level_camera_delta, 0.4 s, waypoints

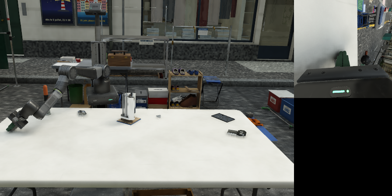R -874 740 1572, -72 69 2, -69 -72 3, 0. Base. Camera 1518, 1 31 95, 100 -2 0

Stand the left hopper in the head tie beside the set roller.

R501495499500498492500 B500500500
